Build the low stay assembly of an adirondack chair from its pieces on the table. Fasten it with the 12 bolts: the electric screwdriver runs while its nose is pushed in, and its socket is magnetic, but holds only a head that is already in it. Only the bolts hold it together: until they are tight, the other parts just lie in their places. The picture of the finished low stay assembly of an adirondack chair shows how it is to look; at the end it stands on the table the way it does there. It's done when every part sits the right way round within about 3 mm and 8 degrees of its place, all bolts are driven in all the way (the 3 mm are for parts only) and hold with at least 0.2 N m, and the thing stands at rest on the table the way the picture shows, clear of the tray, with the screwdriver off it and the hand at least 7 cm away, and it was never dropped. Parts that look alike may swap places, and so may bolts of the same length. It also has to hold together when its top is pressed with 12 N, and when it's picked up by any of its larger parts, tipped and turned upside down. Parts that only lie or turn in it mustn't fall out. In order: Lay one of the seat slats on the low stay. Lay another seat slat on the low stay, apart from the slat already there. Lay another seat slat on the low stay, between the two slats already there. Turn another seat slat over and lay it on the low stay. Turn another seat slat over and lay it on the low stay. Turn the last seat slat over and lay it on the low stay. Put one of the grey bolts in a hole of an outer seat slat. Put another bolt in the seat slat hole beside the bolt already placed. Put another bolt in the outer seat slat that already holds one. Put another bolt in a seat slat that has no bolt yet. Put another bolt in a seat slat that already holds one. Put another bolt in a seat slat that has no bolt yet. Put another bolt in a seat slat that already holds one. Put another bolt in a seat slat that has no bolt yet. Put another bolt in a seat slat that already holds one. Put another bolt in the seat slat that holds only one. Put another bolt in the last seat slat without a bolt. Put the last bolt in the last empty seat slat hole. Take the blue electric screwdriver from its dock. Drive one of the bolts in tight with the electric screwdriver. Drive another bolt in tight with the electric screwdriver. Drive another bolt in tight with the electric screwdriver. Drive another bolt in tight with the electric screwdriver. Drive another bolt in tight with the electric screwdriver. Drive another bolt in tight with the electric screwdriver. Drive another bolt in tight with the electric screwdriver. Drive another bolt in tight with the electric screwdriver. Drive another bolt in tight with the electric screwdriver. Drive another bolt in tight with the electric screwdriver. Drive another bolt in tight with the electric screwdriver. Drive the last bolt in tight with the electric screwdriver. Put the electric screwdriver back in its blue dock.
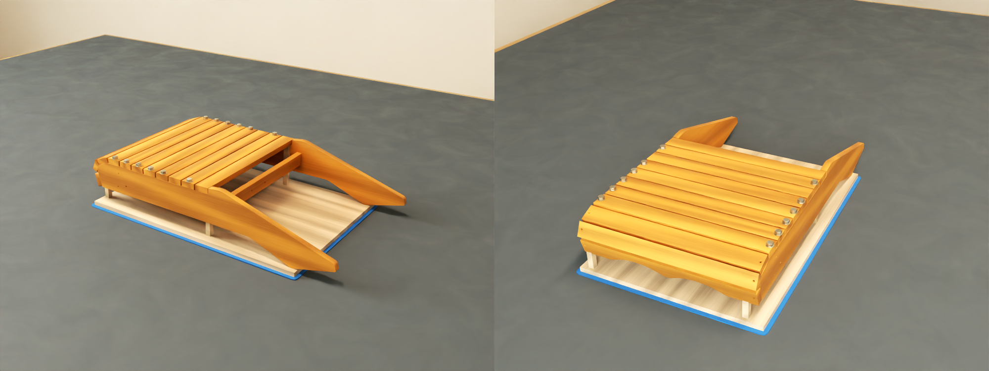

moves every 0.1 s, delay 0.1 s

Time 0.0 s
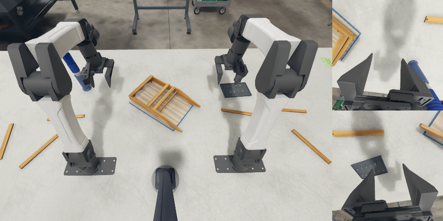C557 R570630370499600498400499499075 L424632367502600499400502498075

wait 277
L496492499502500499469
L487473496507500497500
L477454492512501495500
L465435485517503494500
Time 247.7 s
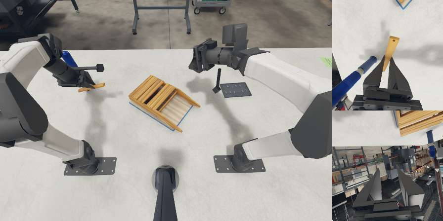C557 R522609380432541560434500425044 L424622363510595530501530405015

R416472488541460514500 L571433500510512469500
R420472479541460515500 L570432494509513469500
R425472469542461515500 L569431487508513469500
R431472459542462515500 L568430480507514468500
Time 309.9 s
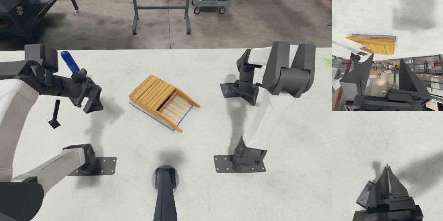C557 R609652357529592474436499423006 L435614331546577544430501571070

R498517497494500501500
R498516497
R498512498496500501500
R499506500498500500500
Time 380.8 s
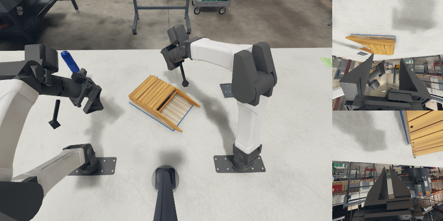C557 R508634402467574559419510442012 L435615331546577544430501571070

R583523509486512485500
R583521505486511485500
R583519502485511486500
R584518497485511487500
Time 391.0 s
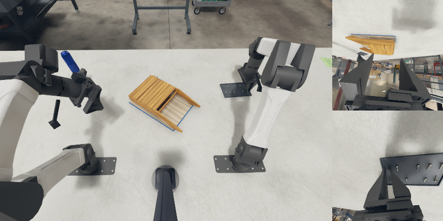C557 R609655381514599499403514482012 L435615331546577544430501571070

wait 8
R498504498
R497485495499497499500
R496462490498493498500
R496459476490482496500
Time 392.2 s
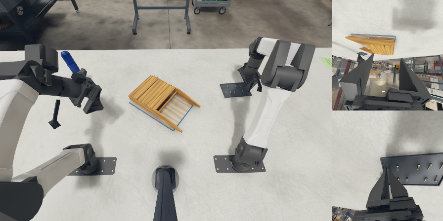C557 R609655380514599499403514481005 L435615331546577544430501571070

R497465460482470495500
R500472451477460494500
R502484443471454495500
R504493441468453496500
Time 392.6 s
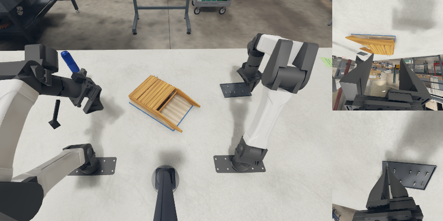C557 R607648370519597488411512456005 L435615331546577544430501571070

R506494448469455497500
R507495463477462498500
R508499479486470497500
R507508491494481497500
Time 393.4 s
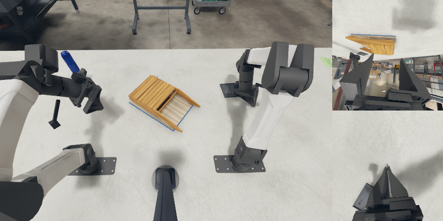C557 R608652355529591470436495423005 L435615331546577544430501571070

R501504503501500500500
R501501502501500500500
R501500501
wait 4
R500505500498500500500
R500511498496500501500
R500514497495500501500
R500515497494500501500
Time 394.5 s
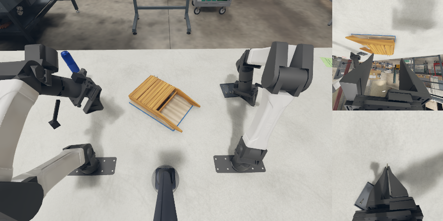C557 R609653356529591472436497423005 L435615331546577544430501571070

R500510499496500501500
R500503501499500500500
R500503501500500500500
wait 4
R500503501500500500514
R500503501500500500507
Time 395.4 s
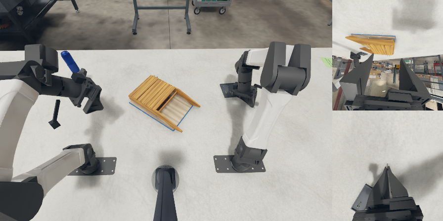C557 R609655356529591469436495423005 L435615331546577544430501571070

hold
hold
hold
hold
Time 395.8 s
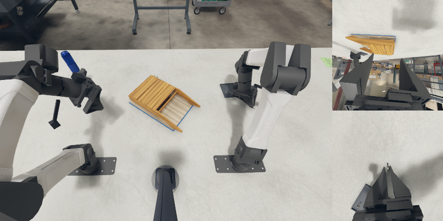C557 R609655356529591469436495423012 L435615331546577544430501571070

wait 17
R501502499499501501500
R502500495498501503500
R502500494
R502499498499501502500
R501499500500500500500
hold
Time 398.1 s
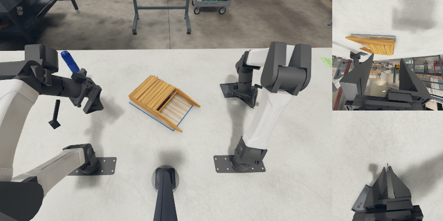C557 R609655355528591469435494424012 L435615331546577544430501571070

hold
hold
hold
hold
hold
hold
R501500501500500500488
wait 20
R498492502501500500500
R493474504502500501500
R482462510505500503500
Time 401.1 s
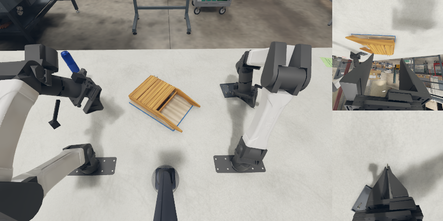C557 R609655355528591469435494424006 L435615331546577544430501571070

R465462524512501506500
R445469537521501509500
R429483545526501512500
R420494545527501515500
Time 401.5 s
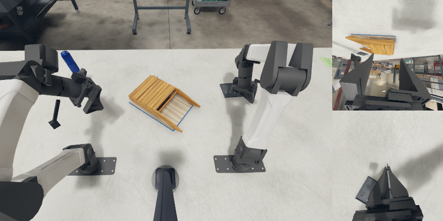C557 R602647361526594477437498422006 L435615331546577544430501571070

R418499544526501516500
R418497543526501517500
R419490541525501517500
R418483540525500517500
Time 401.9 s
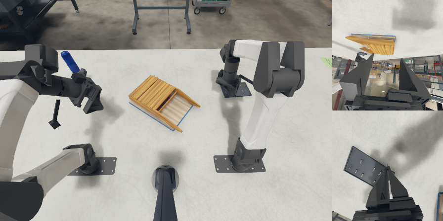C557 R581649370515599494439505421006 L435615331546577544430501571070

R418478538525500518500
R416474537525499518500
R414472533524499518500
R413470530523499519500
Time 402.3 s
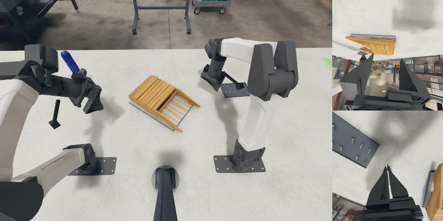C557 R560647378502599512441511420006 L435615331546577544430501571070

R413467527522499519500
R414465524521499520500
R417461520521499520500
R417459516520498521500
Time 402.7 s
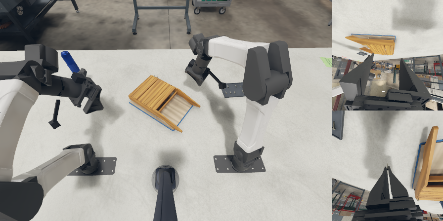C557 R540643382490597524443514419006 L435615331546577544430501571070

R416457511519498521500
R415460507518498521500
R415467503516498520500
R416475498514499519500
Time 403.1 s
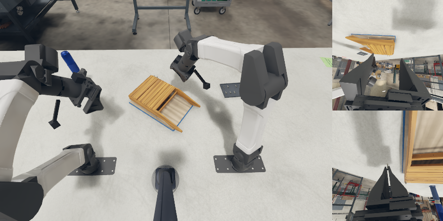C557 R517637383474589537444517419006 L435615331546577544430501571070

R417480493512499518500
R418483489511500518500
R418484487510500518500
R420486483509500518500
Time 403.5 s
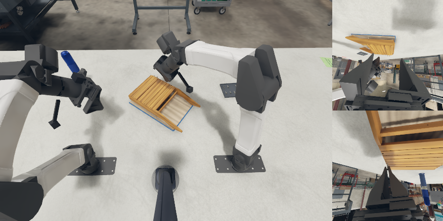C557 R498634380462582542446517418006 L435615331546577544430501571070

R422491479507499517500
R425497475505499517500
R429503471503500516500
R436509472503500515500
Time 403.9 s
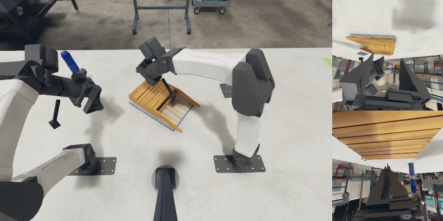C557 R475630370447572545447514416006 L435615331546577544430501571070

R447518477503501514500
R462527485503501511500
R481534493501501506500
R494535498500501501500
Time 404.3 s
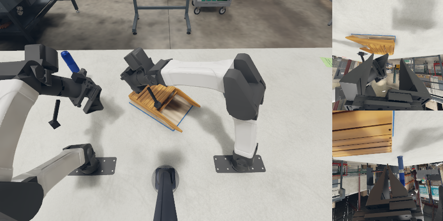C557 R460632362437564545448509415006 L435615331546577544430501571070

R500528501
R501516502500501499500
R500504502501501500500
R499497502
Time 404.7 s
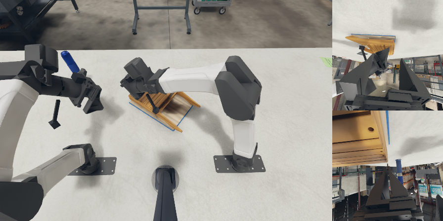C557 R460637362437564545448509415006 L435615331546577544430501571070

R500496502
hold
R500497502
hold
hold
R500497502
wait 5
R501493502501500500500
R503485501503498499500
R505481501505496499500
R504482500505496498500
R502485501
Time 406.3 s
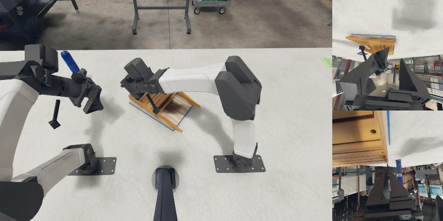C557 R460637362438564544450511414006 L435615331546577544430501571070

R499492502503498500500
R497496503501500500500
R497496503501500501500
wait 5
R497498502
R497507501500500499500
R497516500498500497500
R498518500
R498516501
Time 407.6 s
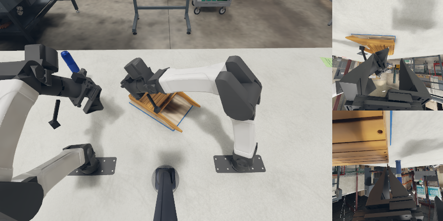C557 R460637362438565544451512414006 L435615331546577544430501571070

R499508501499500499500
R499497501500500501500
R499496501
hold
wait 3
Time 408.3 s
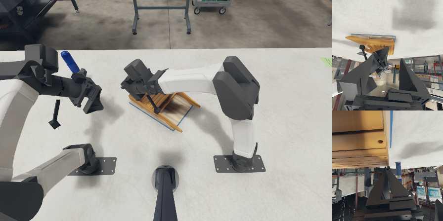C557 R461639362439566544451512414006 L435615331546577544430501571070

hold
R497495502502499501500
R495493504504498502500
R495494504503499502500
R497496502502499501500
R499498501501500501500
R499498500
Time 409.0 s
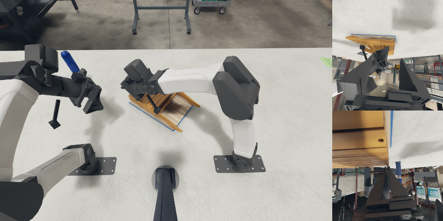C557 R460639362438565544451512413006 L435615331546577544430501571070

hold
hold
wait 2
R499498501500500500514
R499498501500500500504
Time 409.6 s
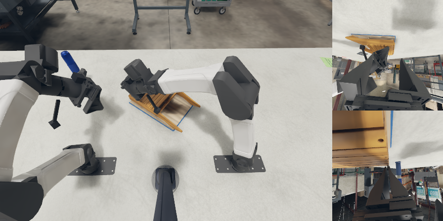C557 R460639362438565544451512413008 L435615331546577544430501571070

hold
hold
hold
hold
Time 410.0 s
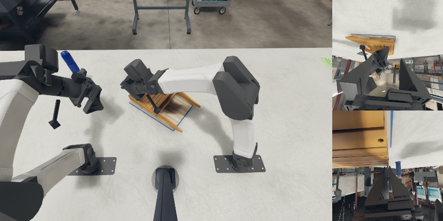C557 R460639362438565544451512413009 L435615331546577544430501571070

hold
hold
hold
hold
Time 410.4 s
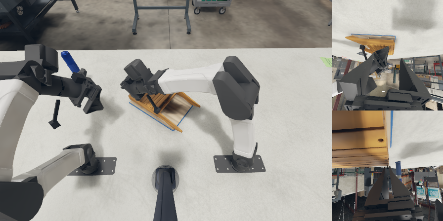C557 R460639362438565544451512413009 L435615331546577544430501571070

hold
hold
hold
hold
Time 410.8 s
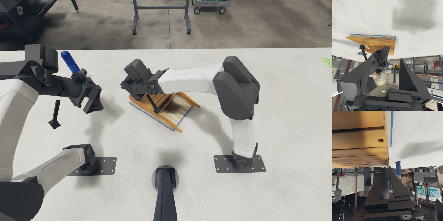C557 R460639362438565544451512413009 L435615331546577544430501571070

hold
hold
hold
hold
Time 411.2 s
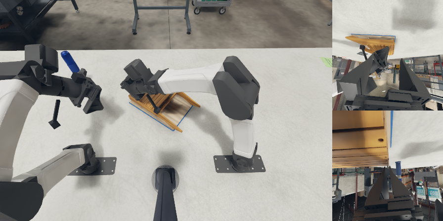C557 R460639362438565544451512413009 L435615331546577544430501571070

hold
hold
hold
hold
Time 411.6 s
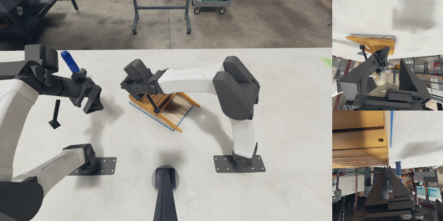C557 R460639362438565544451512413009 L435615331546577544430501571070

hold
hold
hold
hold
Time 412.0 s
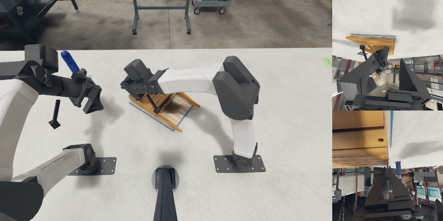C557 R460639362438565544451512413009 L435615331546577544430501571070

hold
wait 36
R502483502500501501500
R506459505501502501503
R515456514499504498500
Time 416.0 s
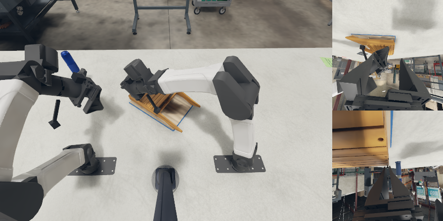C557 R461639362439566544451512413011 L435615331546577544430502571070

R524466526496506495500
R537478541494510494500
R552494553493514493500
R563507556491515491500
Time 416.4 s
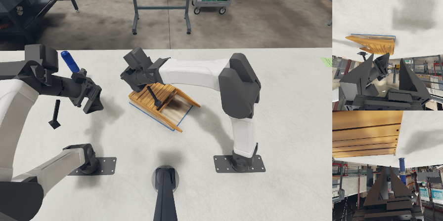C557 R464631369442567546447512416012 L435615331546577544430502571070

R566515552490515490500
R565518548489514490500
R564519544489513489500
R567520541488513489500
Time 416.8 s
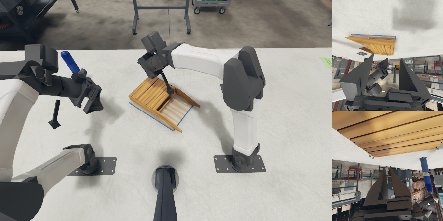C557 R485632388456574551433511427012 L435615331546577544430502571070

R572520538488513489500
R577521533488514489500
R580523528487513489500
R581523523487513488500
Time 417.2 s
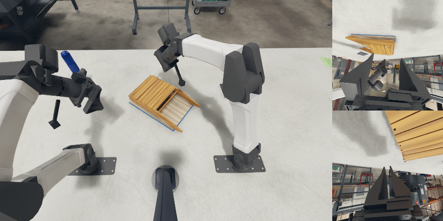C557 R502634399469580551424511436012 L435615331546577544430502571070

R579523519486513488500
R579522514486512489500
R580520509485512489500
R582519505485513489500
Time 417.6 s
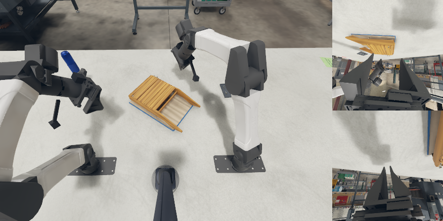C557 R526639406484588545416512447012 L435615331546577544430502571070

R584517502484513490500
R586516498484513490500
R588516492483513490500
R589515487483513491500
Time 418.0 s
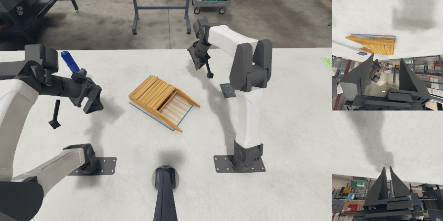C557 R546641409494592538410512457012 L435615331546577544430502571070

R588513483482513491500
R586511479482514492500
R583508476482514492500
R581506470482514493500
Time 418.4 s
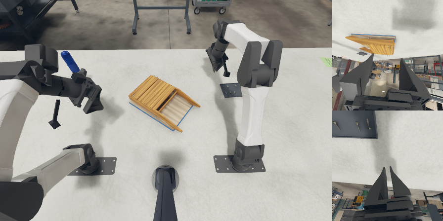C557 R570644406505596526406513469012 L435615331546577544430502571070

R580504465482514493500
R578503461482515494500
R575501459481515494500
R566511463483513495500
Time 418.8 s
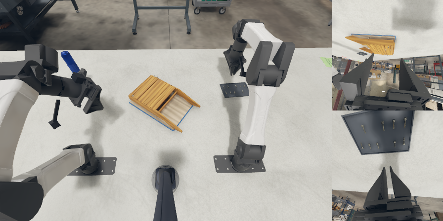C557 R595643398513599510402514485012 L435615331546577544430502571070

R555527470486511496500
R537531481493507497500
R519524495500503498500
R507517502504501499500
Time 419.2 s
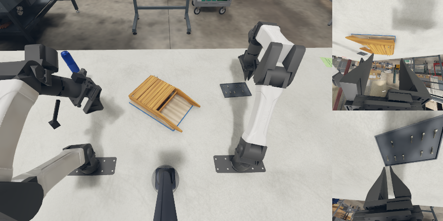C557 R608648390516599500401516494012 L435615331546577544430502571070

R502508507506499499500
R501503509505499499500
R501501506503499500500
R500499504501499500500
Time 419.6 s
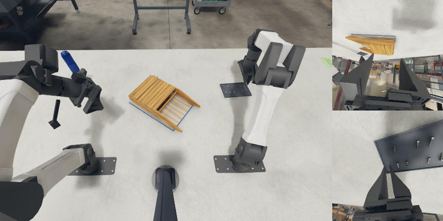C557 R609652391516599501401516495012 L435615331546577544430502571070

R500499503
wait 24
R498504503500496500500
R495512505498493500500
R495514505497491500500
R495514505497490500500
R496511503498493500500
